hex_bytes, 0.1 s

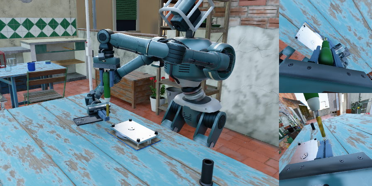R -155 465 1095, 50 13 -85, -86 1 -51, 3. L -144 290 1080, -1 100 -1, -94 0 34, 34. Base. Camera 567, 0 30 96, 100 -1 0

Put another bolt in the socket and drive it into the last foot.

809800826800800800FFF800800800800800800FFF800800800
